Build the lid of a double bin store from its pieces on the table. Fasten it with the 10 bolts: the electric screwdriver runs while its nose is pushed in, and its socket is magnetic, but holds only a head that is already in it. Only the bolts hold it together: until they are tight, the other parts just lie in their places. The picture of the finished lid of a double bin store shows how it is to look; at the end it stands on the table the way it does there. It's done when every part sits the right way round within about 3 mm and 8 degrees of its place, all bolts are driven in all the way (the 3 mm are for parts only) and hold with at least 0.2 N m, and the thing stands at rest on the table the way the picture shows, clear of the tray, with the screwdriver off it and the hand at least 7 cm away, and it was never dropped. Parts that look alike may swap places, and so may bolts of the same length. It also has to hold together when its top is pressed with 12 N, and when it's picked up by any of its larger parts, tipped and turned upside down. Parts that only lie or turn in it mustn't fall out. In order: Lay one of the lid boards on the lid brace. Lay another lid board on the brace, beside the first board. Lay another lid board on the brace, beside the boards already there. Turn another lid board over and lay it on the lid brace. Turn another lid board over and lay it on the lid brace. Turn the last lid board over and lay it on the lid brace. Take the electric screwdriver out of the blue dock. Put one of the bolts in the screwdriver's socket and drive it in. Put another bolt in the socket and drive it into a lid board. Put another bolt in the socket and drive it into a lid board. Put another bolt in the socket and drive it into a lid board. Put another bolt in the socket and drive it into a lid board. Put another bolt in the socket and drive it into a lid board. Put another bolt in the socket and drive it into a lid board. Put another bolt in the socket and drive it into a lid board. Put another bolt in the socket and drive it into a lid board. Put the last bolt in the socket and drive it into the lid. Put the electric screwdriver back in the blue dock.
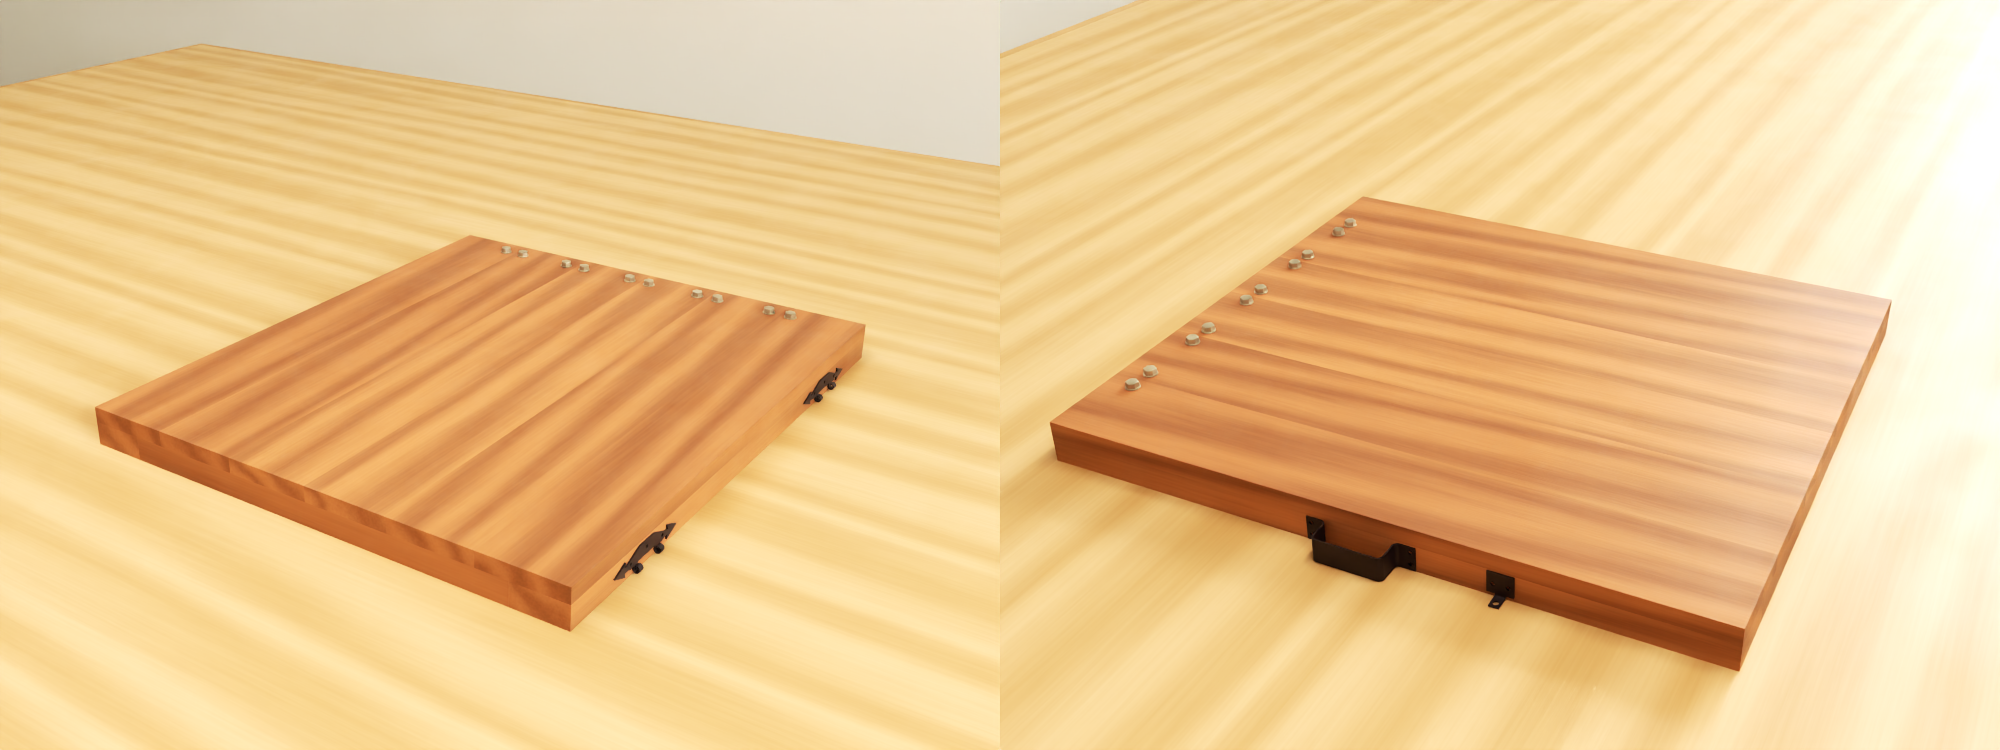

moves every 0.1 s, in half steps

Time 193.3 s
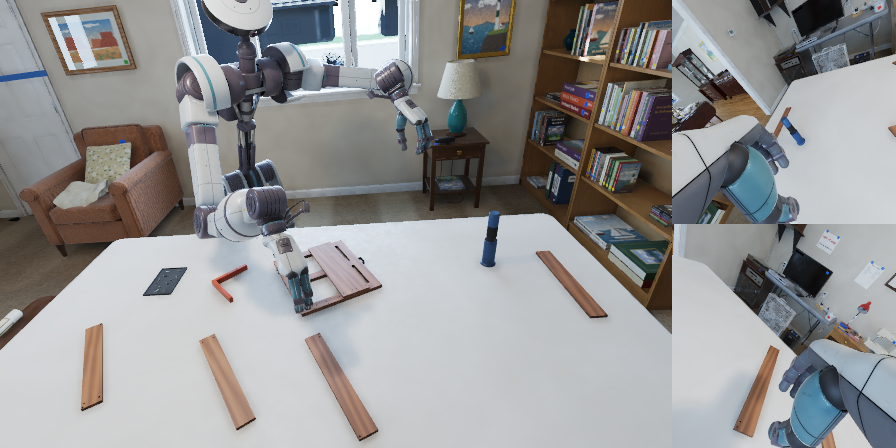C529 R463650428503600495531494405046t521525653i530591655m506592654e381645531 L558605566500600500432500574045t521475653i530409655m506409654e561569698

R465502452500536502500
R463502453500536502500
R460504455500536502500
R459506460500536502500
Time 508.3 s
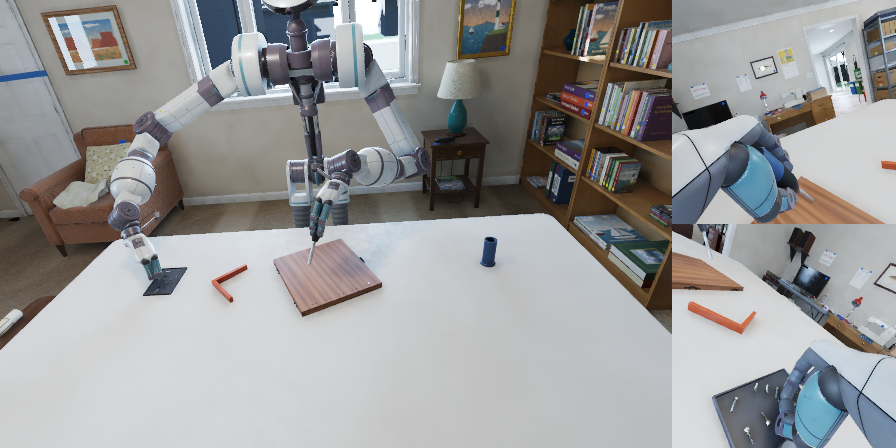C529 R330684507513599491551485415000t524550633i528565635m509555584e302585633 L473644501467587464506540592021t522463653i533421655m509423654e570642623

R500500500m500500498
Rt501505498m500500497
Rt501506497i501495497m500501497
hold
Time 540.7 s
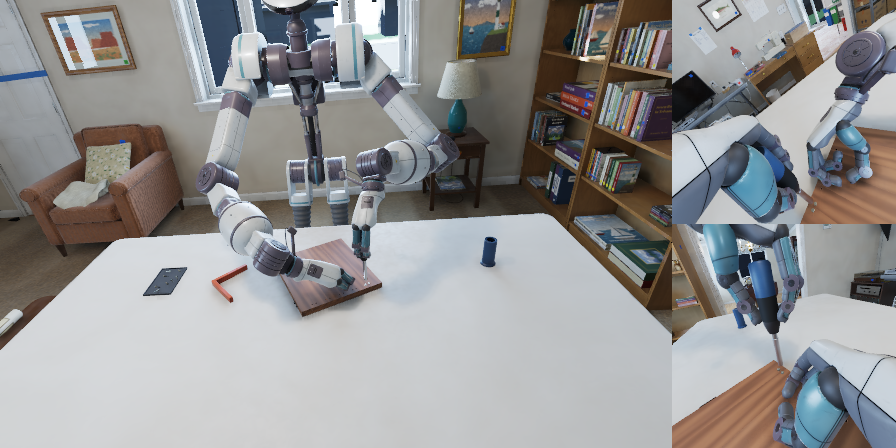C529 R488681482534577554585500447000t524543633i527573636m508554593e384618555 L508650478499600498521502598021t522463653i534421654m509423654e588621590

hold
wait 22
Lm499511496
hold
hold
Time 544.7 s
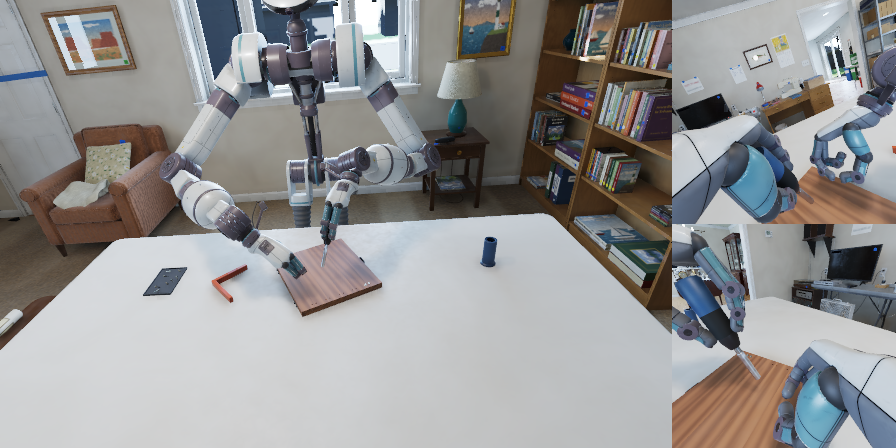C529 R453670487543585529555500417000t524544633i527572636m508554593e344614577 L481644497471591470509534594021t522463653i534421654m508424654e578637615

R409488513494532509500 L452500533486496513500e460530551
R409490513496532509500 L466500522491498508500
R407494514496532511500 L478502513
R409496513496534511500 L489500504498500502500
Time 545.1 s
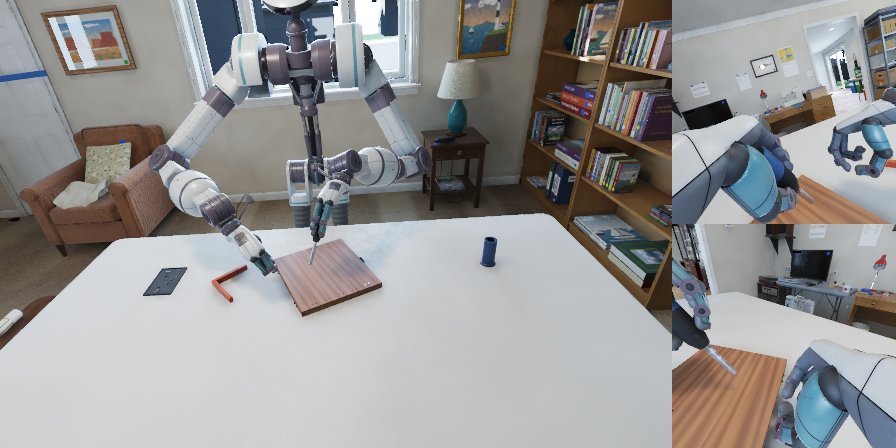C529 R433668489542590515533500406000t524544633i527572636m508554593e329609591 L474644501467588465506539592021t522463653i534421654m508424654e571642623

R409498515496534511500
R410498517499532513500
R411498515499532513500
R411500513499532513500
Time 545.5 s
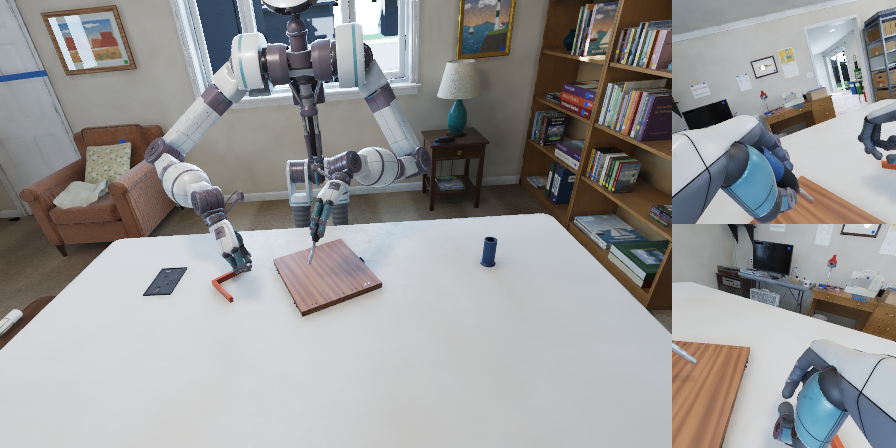C529 R413668492537593503508500400000t524544633i527572636m508554593e320606605 L474644501467587465506539592021t522463653i534421654m508424654e571642624

R409504515501532512500e472482549
R409502515501534512500
R409502513501534514500 Lt502470489
R409504513503534514500
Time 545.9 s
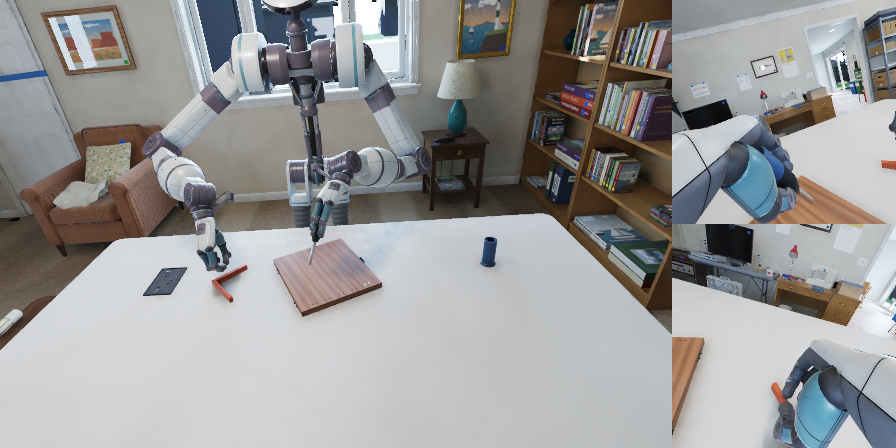C529 R393668494529596495483500401000t524544633i527572636m508554593e314602615 L474644501467587465506539592021t522463653i534421654m508424654e571642624

R409504513503534514500
R409506513505532513500e483480524 Lt503470489m500511495
R408506511505532513500
R406508512507534513500
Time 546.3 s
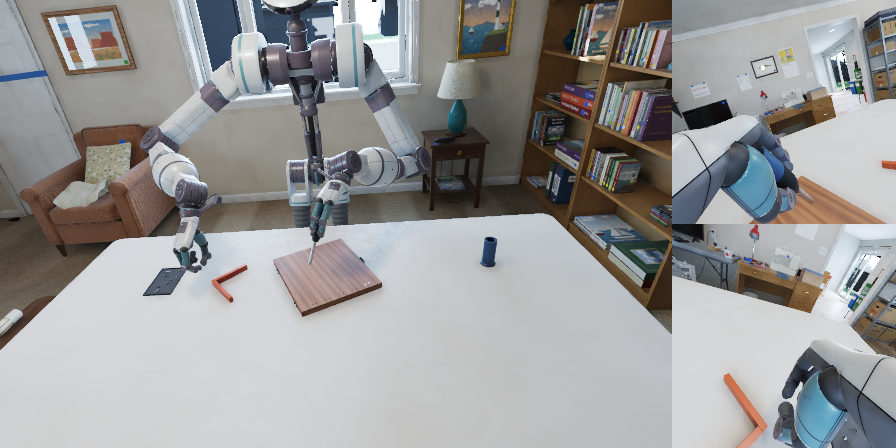C529 R372669497519598492459500409000t524544633i527572636m508554593e310598621 L474644501467587465506539592021t521463653i534421654m509424654e571642624

R409512513506534511500
R411512513506534511500
R411514513509532512500e495492505
R410520511509532512500
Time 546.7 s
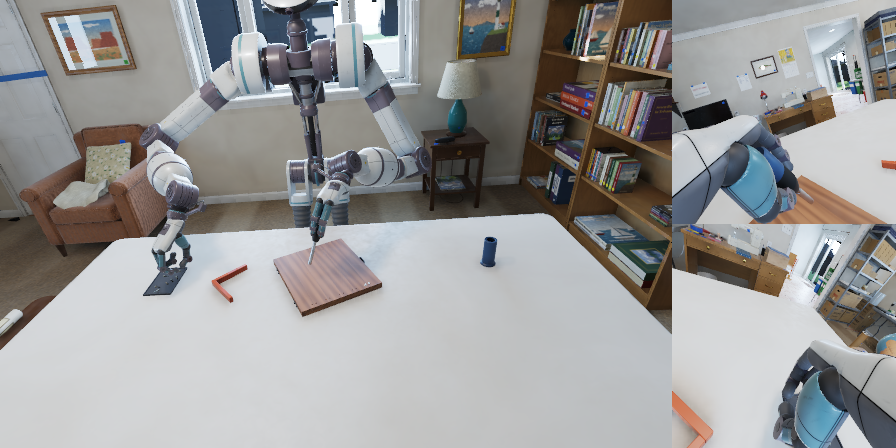C529 R352671499510599493438500421000t524544633i527572636m508554593e309596624 L474644501467587465506539592021t521463653i534421654m509424654e571642624

R412524508508534510500
R417530512510532508500
R422530510510530508500e505508493
R436530507508524509500
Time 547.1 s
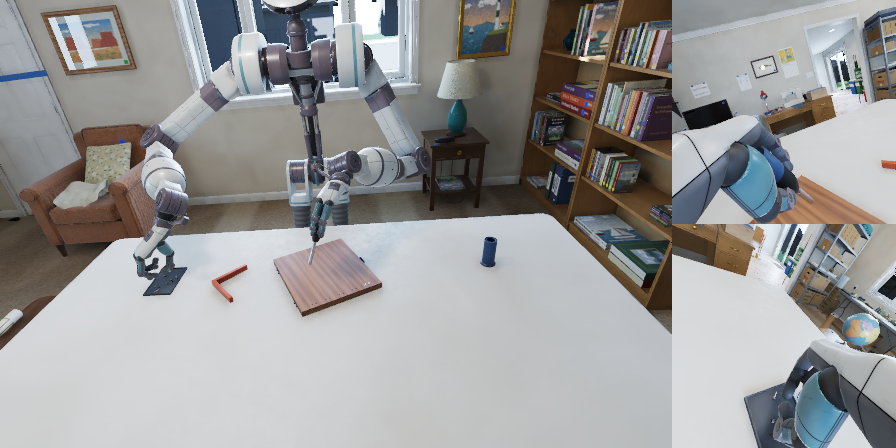C529 R334677501503600497422501438000t524544633i527572636m508554593e309597624 L474644501467587465506539592021t521463653i534421654m509424654e571642624

R452530504506518507500 Lt504470489
R470526502505512503500
R484520503
R493510504500502502500
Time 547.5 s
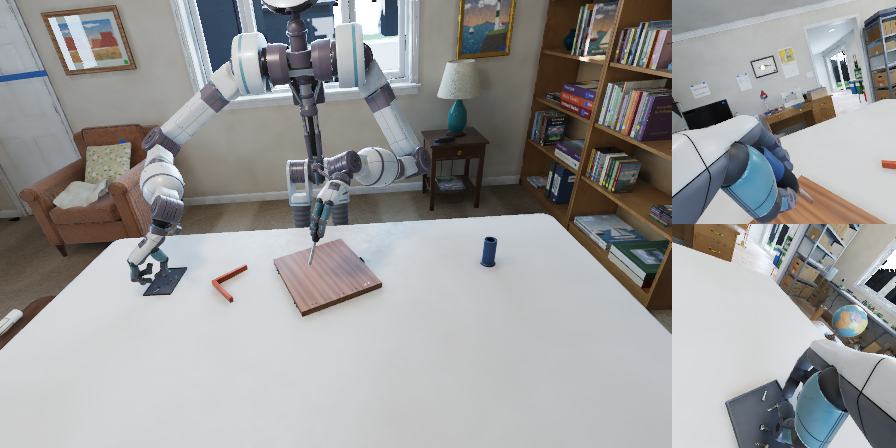C529 R328682502501600500417501444000t524544633i527572636m508554593e311599623 L474644501467587465506539592021t522463653i534421654m509424654e571642624

hold
hold
hold
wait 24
Li496521493
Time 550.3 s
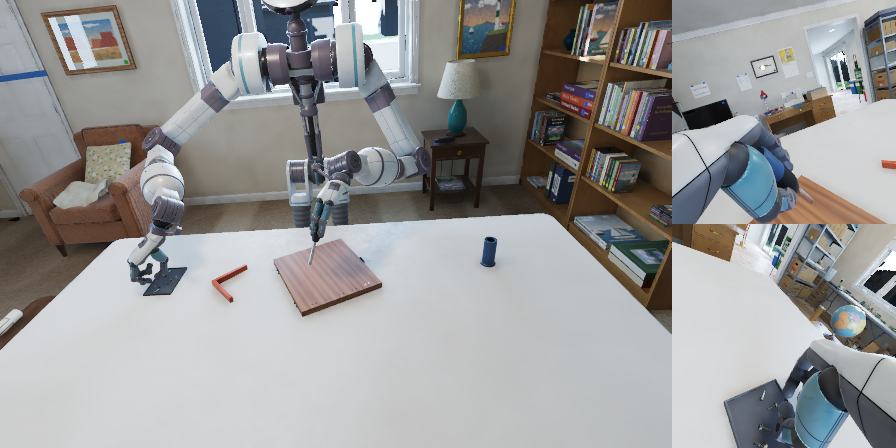C529 R328682502500600499417500444000t524544633i527572636m508554593e311600623 L474644501467587465506539592021t522463653i534421654m509424654e571642624

hold
hold
Li497521492
hold
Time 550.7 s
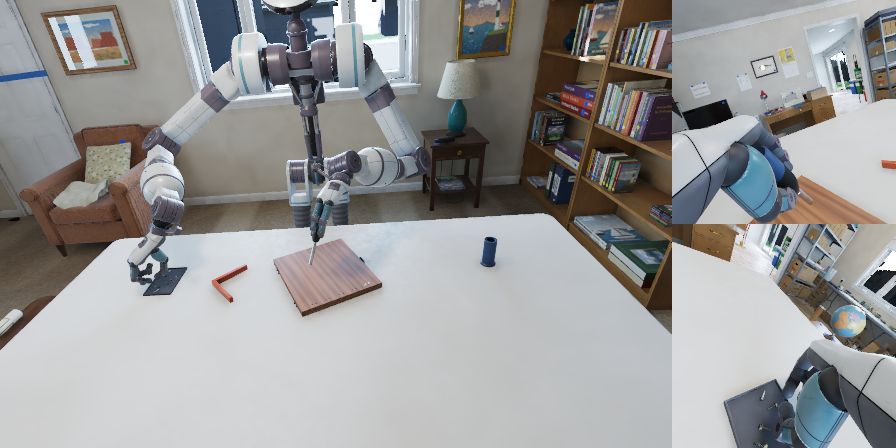C529 R328682502500600499417500444000t524544633i527572636m508554593e311600623 L474644501467587465506539592021t522463653i533420655m509424654e571642624

hold
Lm500510496
Lt503469489
hold
R502500498
R503502495
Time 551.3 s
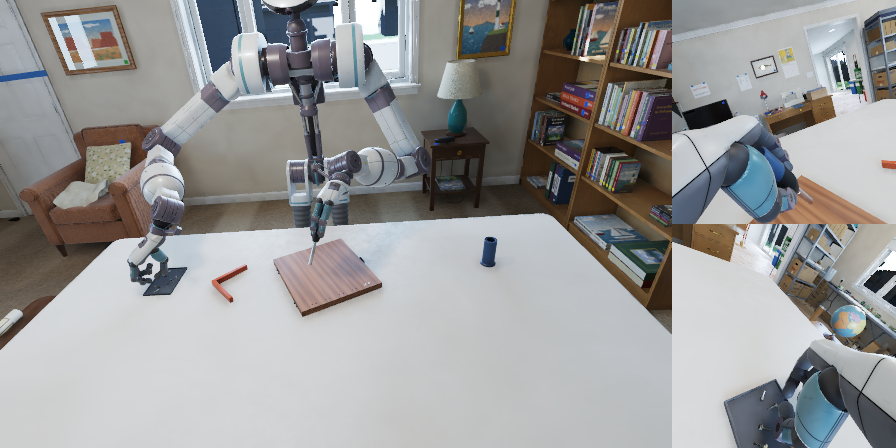C529 R328682502500600499417500444000t524544633i527572636m508554593e311600623 L474644501467587465506539592021t522464653i533421655m509424654e571642624

R505504493500498500500
R506504491
R508502490500498500500
R508502490500498500500
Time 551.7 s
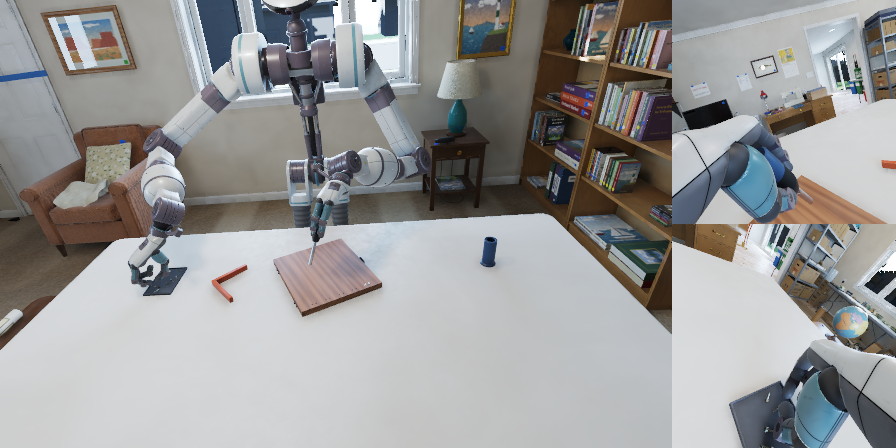C529 R329683500500600500418500443000t524544633i527572636m508554593e312601622 L474644501467587465506539592021t522464653i533421655m509424654e571642624

R507504492500498500500
R507504492500496500500
R507504492
R506504491500498500500
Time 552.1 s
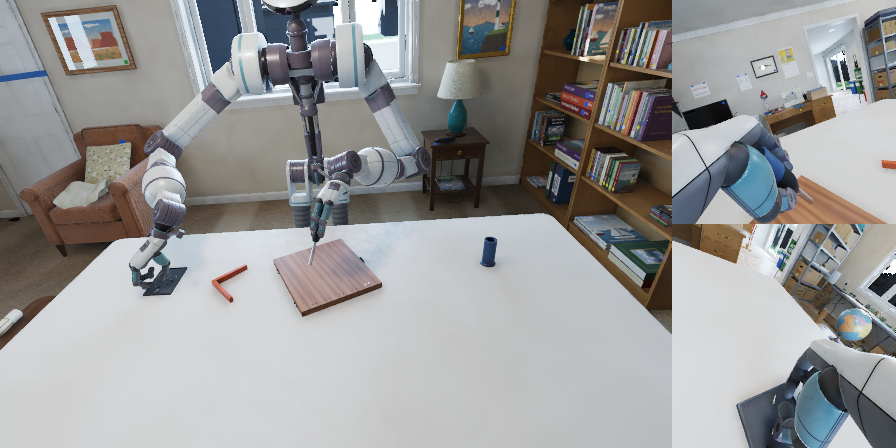C529 R331683498500600500419500441000t524544633i527572636m508554593e313602621 L474644501467587465506539592021t522464653i533421655m509424654e571642624

R506504491500498500500 Lt502469489
R506504491500498500500
R507504492500498500500
R503506495 Lt503469489
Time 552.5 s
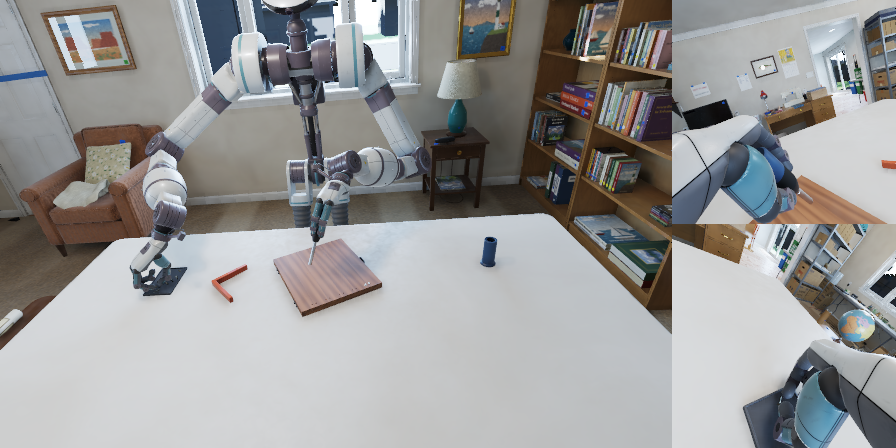C529 R332684496500600500420500440000t524544633i527572636m508554593e314604619 L474644501467587465506539592021t521464653i533421654m509424654e571642624

R502508500 Li497520493
R500510500
R500510500
R498508500
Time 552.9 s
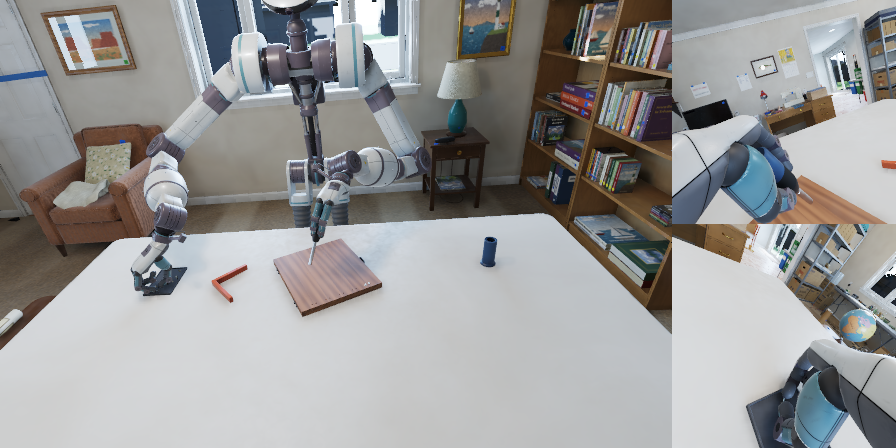C529 R332686496500600500420500440000t524544633i527572636m508554593e315605619 L474644501467587465506539592021t521464653i533421654m509424654e571642624

R500506502
R503504503
R505500505
R508500507
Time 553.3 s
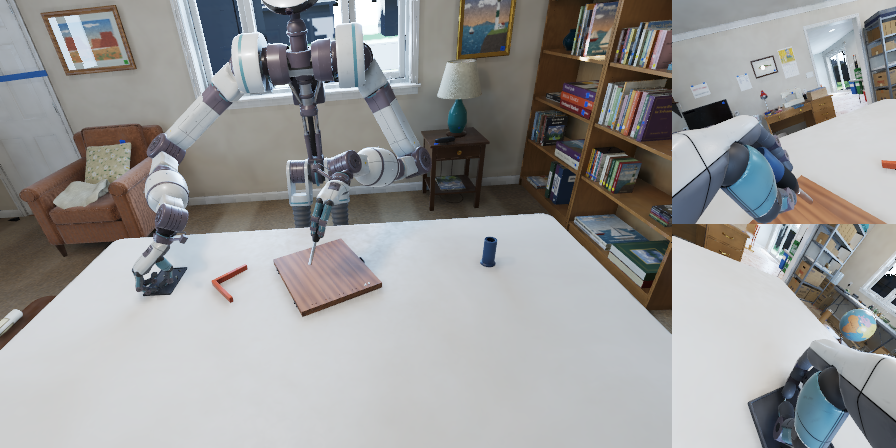C529 R333687497500600500420500440000t524544633i527572636m508554593e315605619 L474644501467587465506539592021t521464653i533421654m509424654e571642624

R509500506
R509500506
R509500506
R508500507
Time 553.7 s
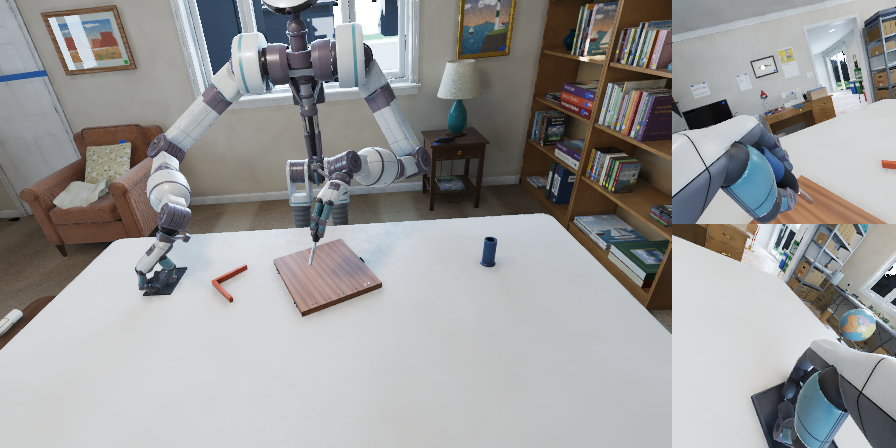C529 R335687498500600500420500440000t524544633i527572636m508554593e316606620 L474644501467587465506539592021t521464653i533421654m509424654e571642624

R508500507
R505500505
hold
R500496500
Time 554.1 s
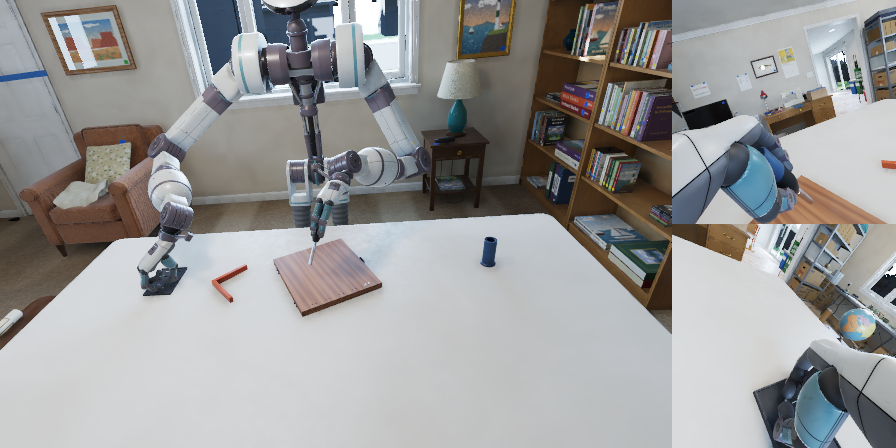C529 R336687499500600500420500440000t524544633i527572636m508554593e316606621 L474644501467587465506539592021t521464653i533421654m509424654e571642624

R500492500
R500488500e491488498
R500488502
R497490505
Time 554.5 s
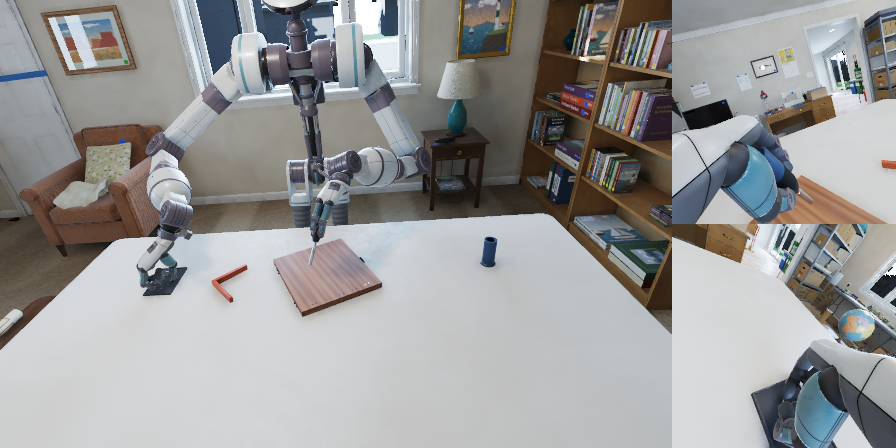C529 R336685499500600500420500440000t524544633i527572636m508554593e314604620 L474644501467587465506539592021t521464653i533421654m509424654e571642624

R495494507
R493496508
R493496508
R493494508
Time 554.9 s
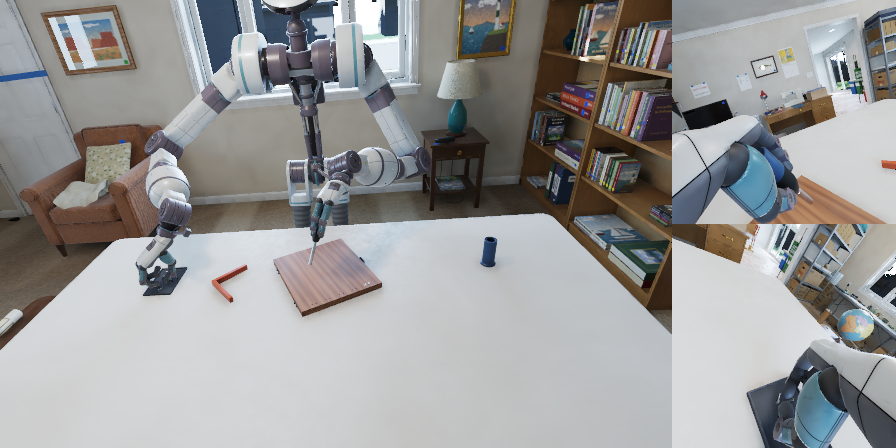C529 R335684501500600500420500440000t524544633i527572636m508554593e313602622 L474644501467587465506539592021t521464653i533421654m509424654e571642624

R493494508
R494496509
R496496509
R495494507
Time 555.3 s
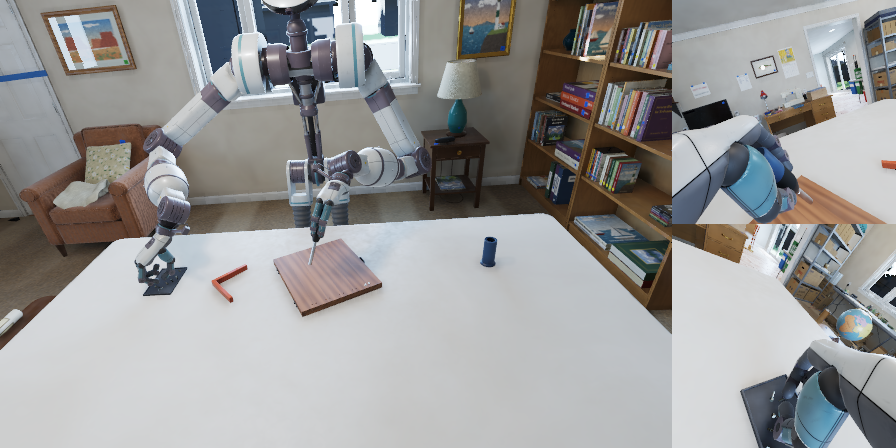C529 R333683502500600500420500440000t524544633i527572636m508554593e312601623 L474644501467587465506539592021t521464653i533421654m509424654e571642624

R493494508
R492496510
R494496509
hold
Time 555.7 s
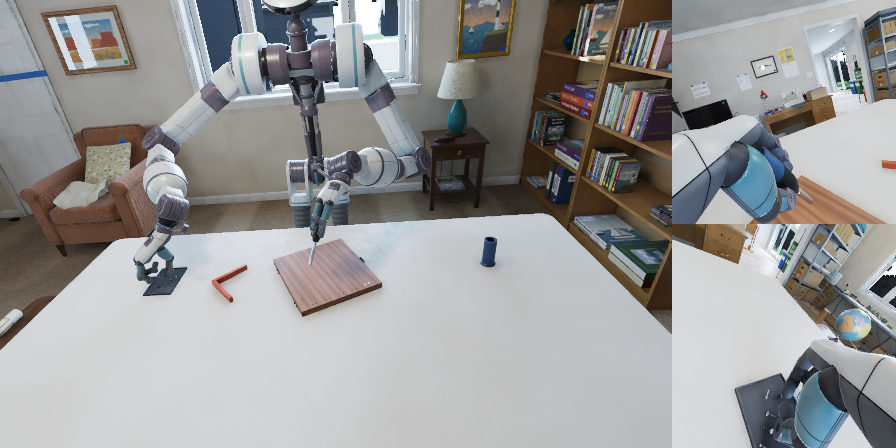C529 R332682504500600500420500440000t524544633i527572636m508554593e310599625 L474644501467587465506539592021t521464653i533421654m509424654e571642624

hold
hold
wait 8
Lt504469489
hold
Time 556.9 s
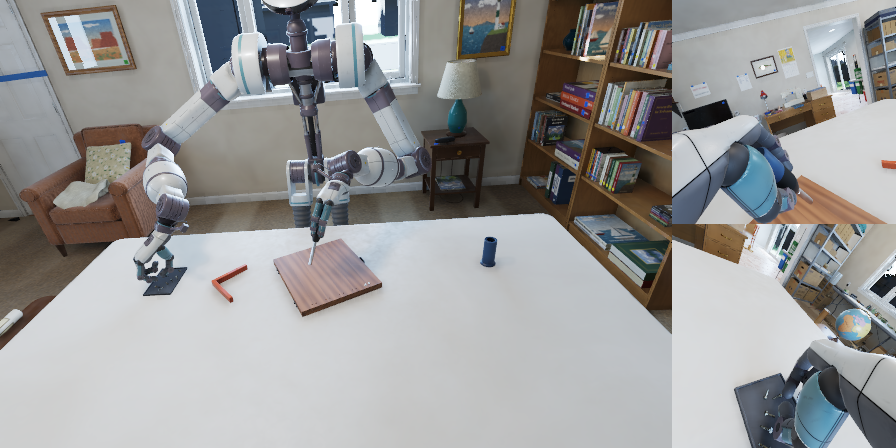C529 R332682504500600500420500440000t524544633i527572636m508554593e310599625 L474644501467587465506539592021t521464653i533421654m509424654e571642624

hold
hold
Lt503469489
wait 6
Li498520493
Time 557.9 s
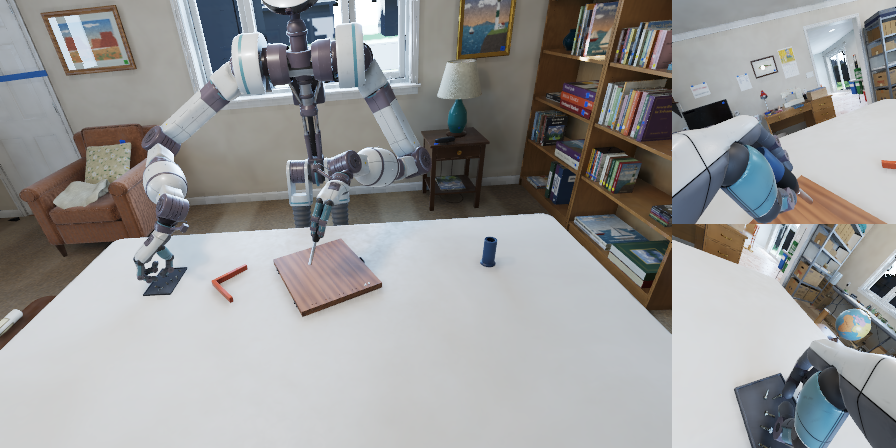C529 R332682504500600500420500440000t524544633i527572636m508554593e310599625 L474644501467587465506539592021t521464653i533421655m509424654e571642624

hold
hold
hold
hold
hold
hold
Lt504469489
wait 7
R500498500
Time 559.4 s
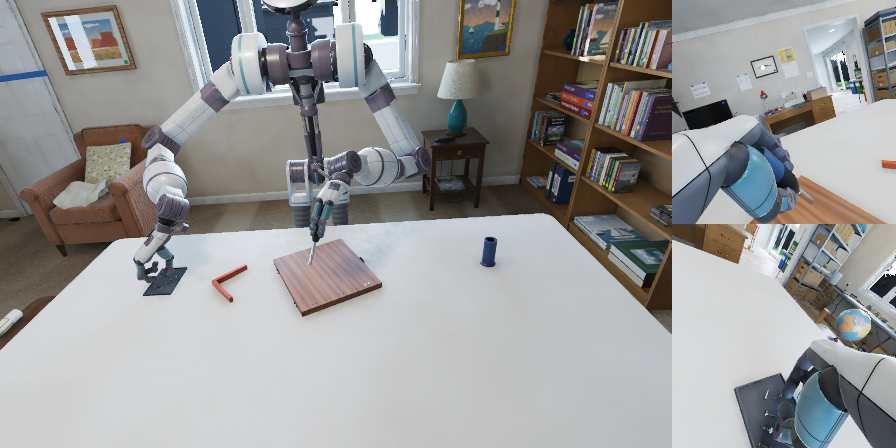C529 R332682504500600500420500440000t524544633i527572636m508554593e310599625 L474644501467587465506539592021t521464653i534421654m509424654e571642624

R498492498500498500500
R495480495498494500500
R494466491498490500500
R491456488498484498500
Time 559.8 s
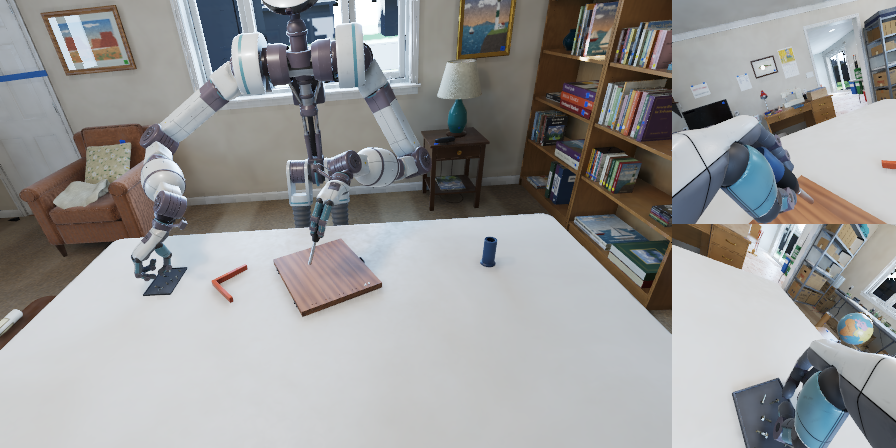C529 R331678503500600499423500437000t524544633i527572636m508554593e308596625 L474644501467587465506539592021t521464653i534421654m509424654e571642624

R487446478498476498500
R482442471498470498500 Lt505469489
R476442462496468499500
R470448455496468499500 Li496520492
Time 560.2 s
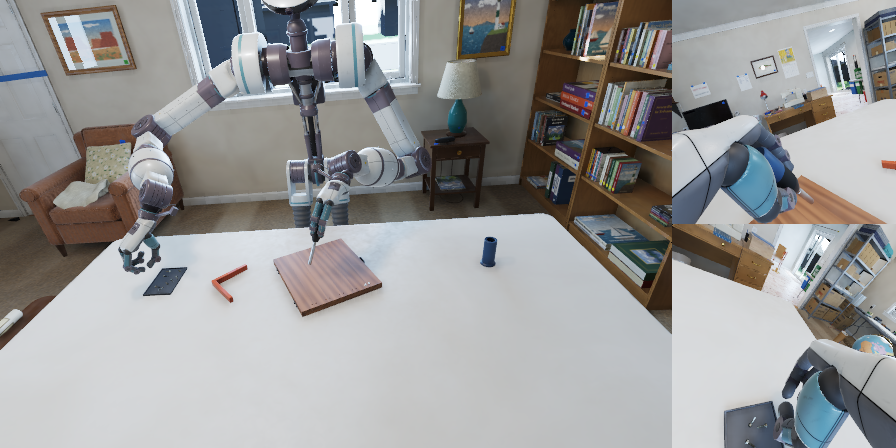C529 R328666497501600497437498422000t524544633i527572636m508554593e303586625 L474644501467587465506539592021t522464653i535421655m509424654e571642624

R468452447495466497500
R466458444495466497500
R463462442496466499500
R465468442496466499500
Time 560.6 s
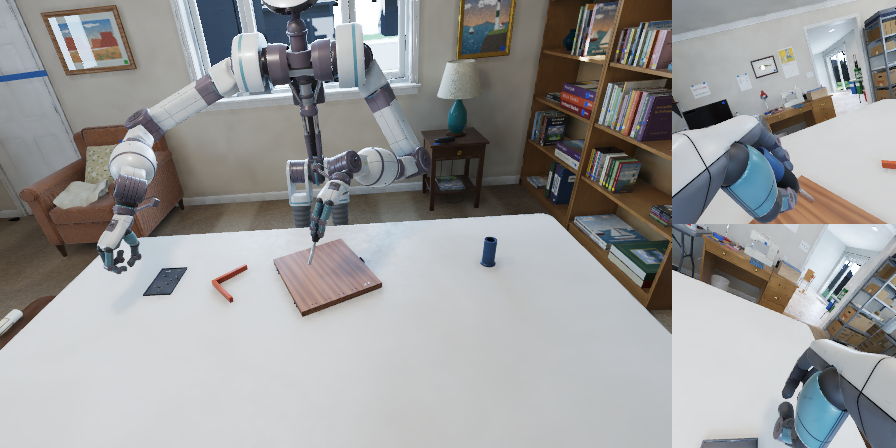C529 R321656485502600496459497409000t524544633i527572636m508554593e301579621 L474644501467587465506539592021t522464653i534421654m509424654e571642624

R468474445493466497500
R474484456493466497500
R486498474495466497500
R499512496496466499500
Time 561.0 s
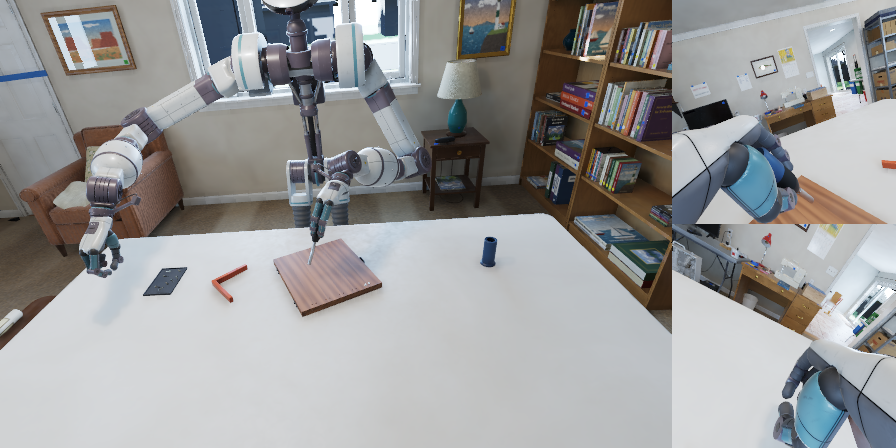C529 R316653476505600493484494401000t524544633i527572636m508554593e301577617 L474644501467588465506539592021t522464653i534421654m509424654e571642624

R512524516494466499500e492480510
R521534532493466497500 L500498502
R526542544495466497500 Lt503469489
R529554551496466499500
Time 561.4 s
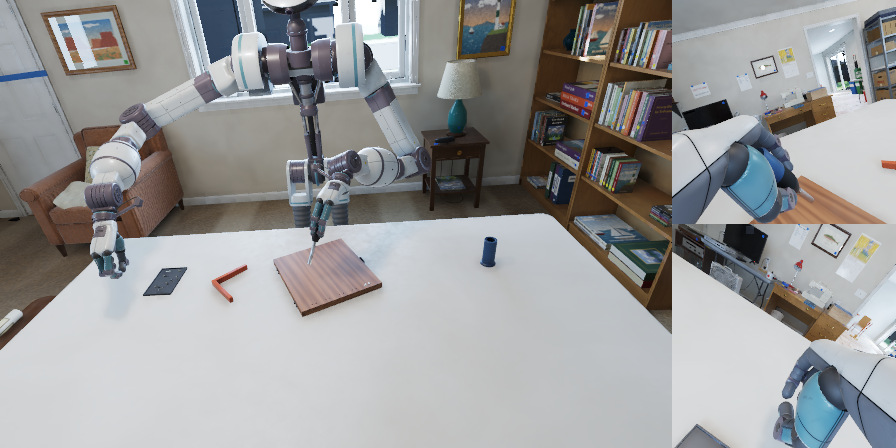C529 R320659481507599491509490401000t524544633i527572636m508554593e299574619 L474644501467587465506539592021t522464653i534421654m509424654e571642624

R526558548496466499500
R523560540497468497500
R520566535497470497500
R516564527498472498500
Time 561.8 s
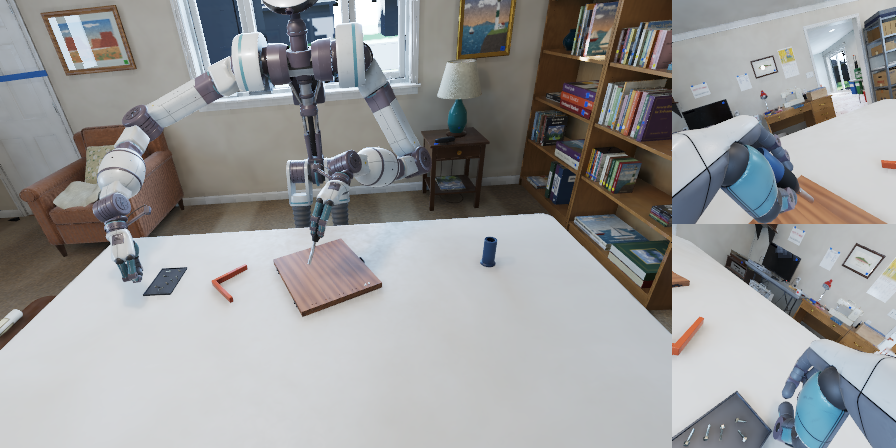C529 R325672490510599490533487406000t524544633i527572636m508554593e300578623 L474644501467587465506539592021t522464653i534421654m509424654e571642624

R510554518498478498500
R506540509498486498500
R503528505500492500500
R500516502
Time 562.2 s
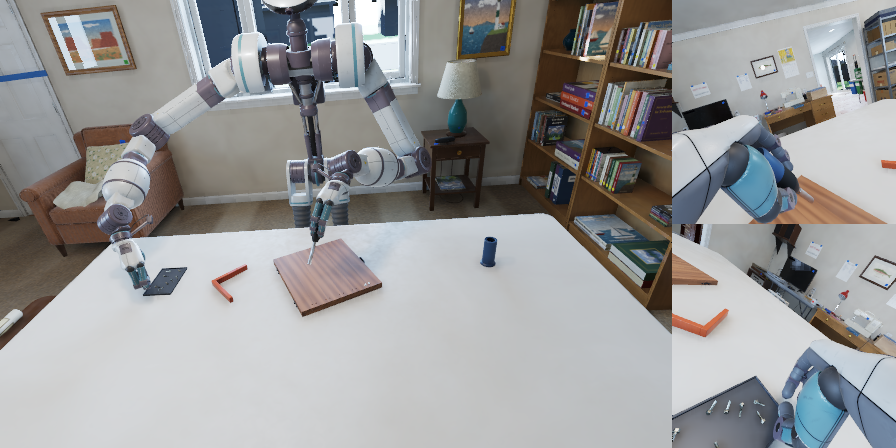C529 R327681493512599490544486411000t524544633i527572636m508554593e303586623 L474644501467587465506539592021t522464653i534421654m509424654e571642624

hold
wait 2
R500500502
hold
hold
